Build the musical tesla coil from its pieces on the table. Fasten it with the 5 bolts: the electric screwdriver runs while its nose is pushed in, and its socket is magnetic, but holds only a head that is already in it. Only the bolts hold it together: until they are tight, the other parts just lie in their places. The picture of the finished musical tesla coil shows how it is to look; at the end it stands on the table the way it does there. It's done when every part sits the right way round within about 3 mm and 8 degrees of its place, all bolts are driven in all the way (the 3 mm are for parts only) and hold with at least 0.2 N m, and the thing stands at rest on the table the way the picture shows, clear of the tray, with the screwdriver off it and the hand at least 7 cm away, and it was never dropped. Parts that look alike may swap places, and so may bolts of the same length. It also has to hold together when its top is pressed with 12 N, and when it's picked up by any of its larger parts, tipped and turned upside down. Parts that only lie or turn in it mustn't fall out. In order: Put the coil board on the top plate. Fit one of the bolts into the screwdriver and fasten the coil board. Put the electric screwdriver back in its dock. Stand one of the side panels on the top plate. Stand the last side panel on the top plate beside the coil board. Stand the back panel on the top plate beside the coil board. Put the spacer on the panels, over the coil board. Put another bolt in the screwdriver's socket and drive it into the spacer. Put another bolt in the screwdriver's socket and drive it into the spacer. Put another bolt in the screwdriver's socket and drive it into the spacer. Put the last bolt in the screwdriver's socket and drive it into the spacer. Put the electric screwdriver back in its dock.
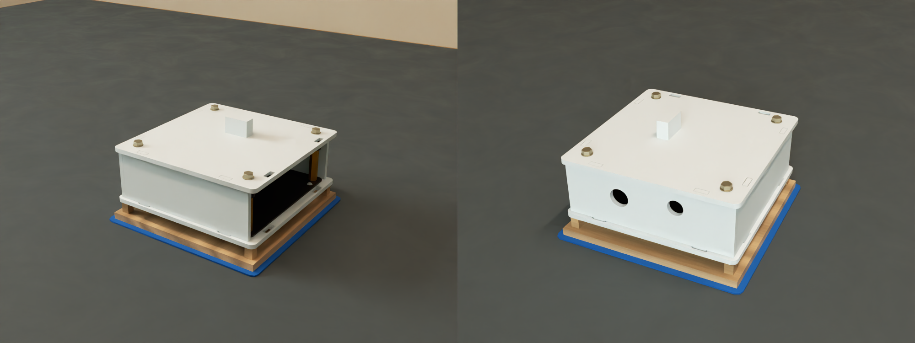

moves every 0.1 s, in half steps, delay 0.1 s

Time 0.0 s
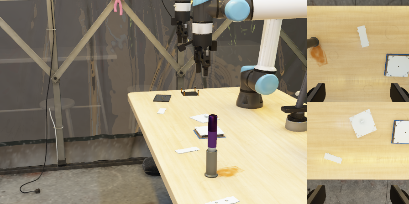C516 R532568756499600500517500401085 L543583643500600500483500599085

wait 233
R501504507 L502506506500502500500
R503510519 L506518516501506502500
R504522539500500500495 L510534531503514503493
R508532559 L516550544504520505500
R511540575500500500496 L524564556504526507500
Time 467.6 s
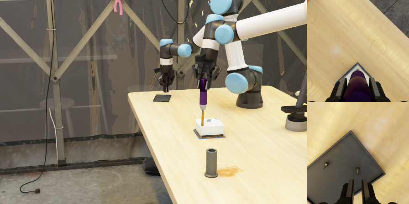C516 R516652862500600500573500568011 L550604684482595476418499557032

R500512500
R500512500
R500512500
R500510500
R502510499
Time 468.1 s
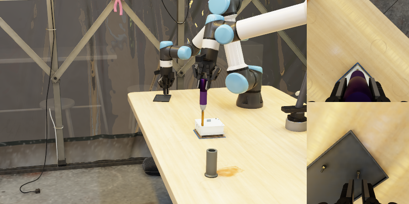C516 R516656862500600500573500568011 L550604684482595476418499557032

R502510499
R500512500
R500512500
R500512500
R500508500
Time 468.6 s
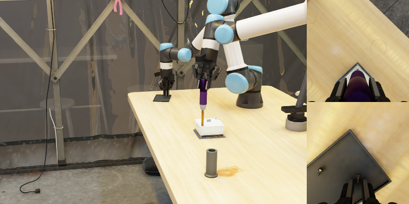C516 R516659862500600500573500568011 L550604684482595476418499557032

R500504500
R500502500
R500504500
R500506500
R500500500
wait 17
R500500503
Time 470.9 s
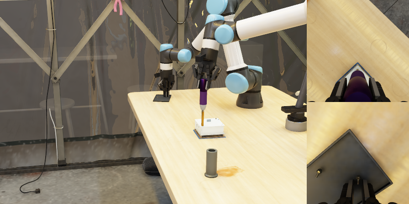C516 R516660862500600500573500568011 L550604684482595476418499557032

R501500504
hold
hold
R500500500500500500489
hold
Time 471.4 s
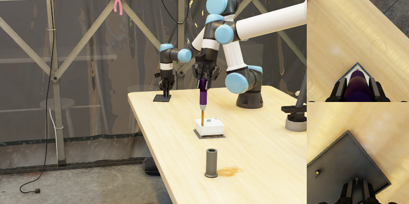C516 R516660862500600500573500568011 L550604684482595476418499557032

hold
hold
hold
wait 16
R500492500
R499478498
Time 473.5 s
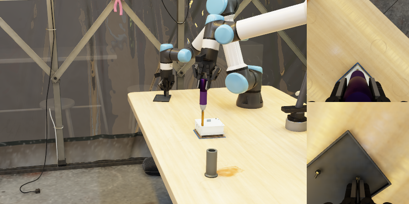C516 R516659862500600500573500568002 L550604684482595476418499557032

R501462489502506499500
R505448469498516494500
R509452443495530491500
R512472419494544487500
R513486405493552482500
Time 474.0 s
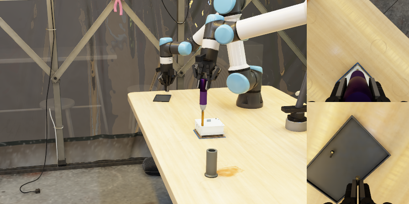C516 R518649853504600498583498555002 L550604684482595476418499557032

R514490399492552481500
R514490399494552481500
R515490400496552480500
R516490402497552479500
R516490402499552477500
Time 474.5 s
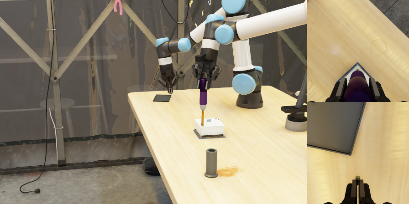C516 R521646826518598489598483509002 L550604684482595476418499557032

R515490400499552477500
R515490400500552476500
R515492400502552475500
R513492402505550475500
R514492399506550474500
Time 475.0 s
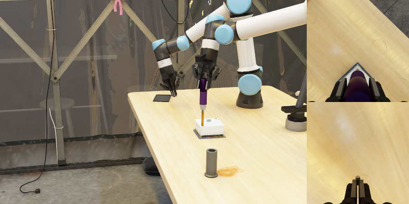C516 R526643799530593479585464462002 L550604684482595476418499557032

R514490399505548472500
R515490400507548471500
R515490398509548471500
R514490399511546470500
R514490399511546470500
